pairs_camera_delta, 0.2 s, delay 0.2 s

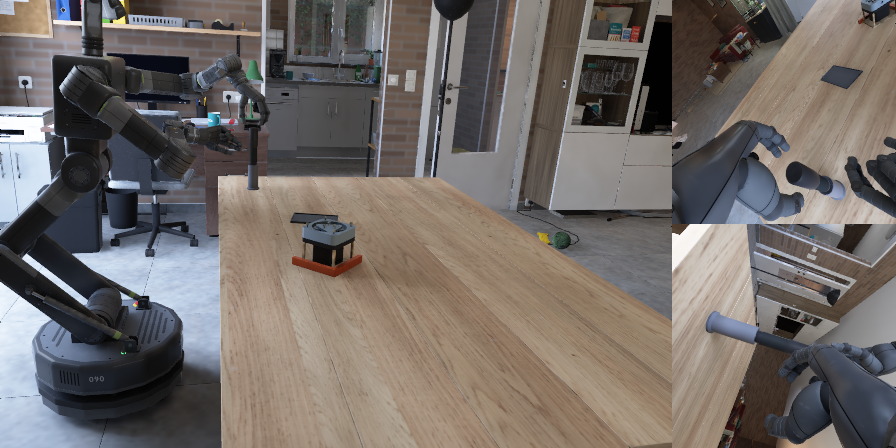R -363 -266 1963, 91 41 -7, 26 -41 87, 51, tips 15 14 124, 23 80 125, 6 80 125, -10 40 66, -21 39 60. L -309 -382 2034, -5 95 30, -95 -14 28, 56, tips 15 -11 124, 24 -82 126, 6 -82 125, -10 -41 66, -21 -39 59. Base. Camera 536, 5 -95 -31

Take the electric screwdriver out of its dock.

R: position x=-40 y=-10 z=+76 rotation rx=-6.9 ry=-3.3 rz=-14.5 grip=+1 thumb thumb_x=+0 thumb_y=+0 thumb_z=+0 index index_x=+0 index_y=+0 index_z=+0 middle middle_x=+0 middle_y=+0 middle_z=+0 little little_x=+0 little_y=+0 little_z=+0 | L: position x=+0 y=+0 z=+0 thumb thumb_x=+0 thumb_y=+0 thumb_z=+0 index index_x=+0 index_y=+0 index_z=+0 middle middle_x=+0 middle_y=+0 middle_z=+0 ring ring_x=+0 ring_y=+0 ring_z=+0 little little_x=+0 little_y=+0 little_z=+0
